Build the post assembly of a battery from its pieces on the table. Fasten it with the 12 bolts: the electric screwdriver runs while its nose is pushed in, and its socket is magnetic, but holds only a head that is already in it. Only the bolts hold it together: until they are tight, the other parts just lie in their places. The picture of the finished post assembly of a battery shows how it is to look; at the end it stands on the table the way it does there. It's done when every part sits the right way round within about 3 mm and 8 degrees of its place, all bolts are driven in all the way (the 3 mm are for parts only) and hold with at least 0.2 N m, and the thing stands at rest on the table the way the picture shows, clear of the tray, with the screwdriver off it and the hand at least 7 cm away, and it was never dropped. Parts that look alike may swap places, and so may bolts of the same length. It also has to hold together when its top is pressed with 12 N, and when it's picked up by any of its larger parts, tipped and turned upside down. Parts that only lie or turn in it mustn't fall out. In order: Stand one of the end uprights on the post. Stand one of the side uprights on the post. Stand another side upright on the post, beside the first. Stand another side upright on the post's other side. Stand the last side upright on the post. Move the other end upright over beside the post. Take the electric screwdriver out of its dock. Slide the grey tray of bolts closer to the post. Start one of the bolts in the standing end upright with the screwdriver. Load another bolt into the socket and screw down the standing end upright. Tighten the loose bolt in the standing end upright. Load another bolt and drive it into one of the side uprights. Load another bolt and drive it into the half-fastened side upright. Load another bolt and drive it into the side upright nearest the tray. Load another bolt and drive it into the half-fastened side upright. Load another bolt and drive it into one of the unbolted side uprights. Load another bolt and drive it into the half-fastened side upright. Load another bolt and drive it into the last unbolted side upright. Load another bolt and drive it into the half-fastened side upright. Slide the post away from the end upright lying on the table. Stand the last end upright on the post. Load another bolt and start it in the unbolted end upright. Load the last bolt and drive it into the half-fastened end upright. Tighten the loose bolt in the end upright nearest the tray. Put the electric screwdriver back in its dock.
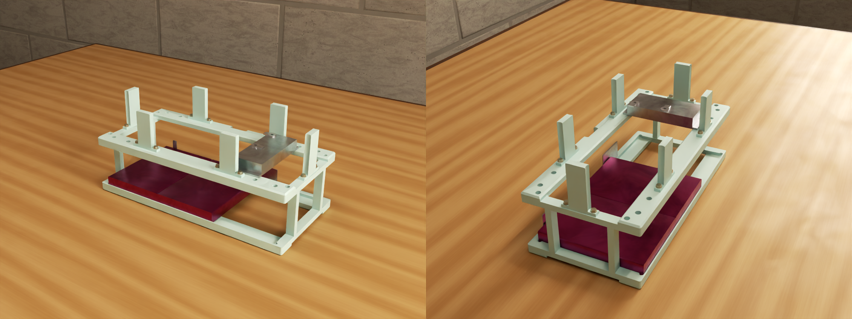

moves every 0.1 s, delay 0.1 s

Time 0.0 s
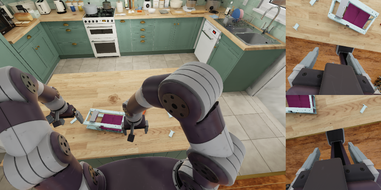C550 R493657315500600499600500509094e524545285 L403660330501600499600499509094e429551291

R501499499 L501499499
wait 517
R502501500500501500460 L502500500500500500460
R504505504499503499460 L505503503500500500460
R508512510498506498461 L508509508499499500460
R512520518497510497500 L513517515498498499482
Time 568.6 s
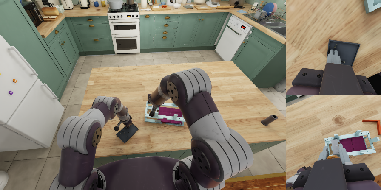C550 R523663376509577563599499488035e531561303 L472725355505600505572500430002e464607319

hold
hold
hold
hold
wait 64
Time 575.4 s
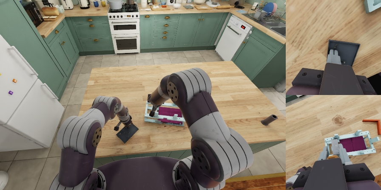C550 R523663376509577563599499488035e531561303 L472725355505600505572500430002e464607319

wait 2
R500500498 L500496499
R499494498 L500490499500499500500
R495485498 L502486498498491498500
R489471499 L505486496496478495500
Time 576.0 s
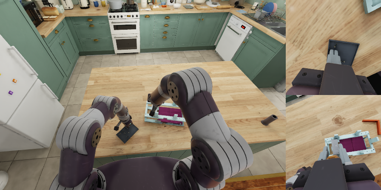C550 R523662376509578562599499488035e531560303 L472723354505600505572500431002e464605318

R485470498499499502500 L507490495494468493500
R484484496497496504500 L508496494492462491500
R486498495496494505500 L509499495491460491500
R489504493495494506500 L510500495490460490500
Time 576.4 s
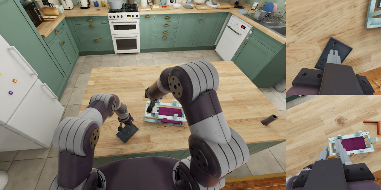C550 R517653375505579561599501490035e531552300 L475719353513599501594488469002e462602318

R491506492495494506500 L511500494489460490500
R491507491495494506500 L510499495489461490500
R490508490495494506500 L509498495488462489500
R490508490496494507500 L509499495487463488500
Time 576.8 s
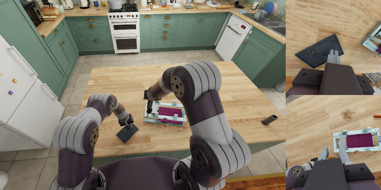C550 R513656372493583555600510499035e532553300 L480719351528596497592474530002e460603319

R491507491497494507500 L509499495486463488500
R491507490497494507500 L510498495485464488500
R490507490497494508500 L509498495484464488500
R490507490497494508500 L509498495483465488500
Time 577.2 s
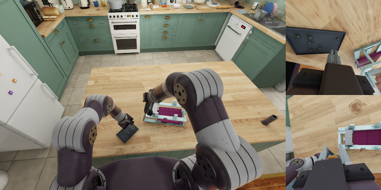C550 R508660369479585549598520506035e535558297 L484719349545589498555474579002e456605319

R493507491498495508500 L509498495483467487500
R498507492499497508500 L508498497484470488500
R503507492499499508500 L506498498487476490500
R507506492499500507500 L504499498491485493500
